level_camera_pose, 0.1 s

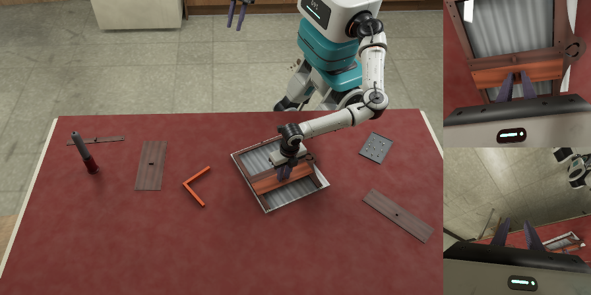R 39 995 1486, -22 91 -36, 85 0 -53, 40. L 219 1192 774, 0 100 0, 91 0 42, 22. Base. Camera 1235, -1 79 61, 100 2 0
R510749621478591464585500447040 L555798443500600500591500542022 B500500500

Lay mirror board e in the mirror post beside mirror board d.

L555795443500600500590500543022
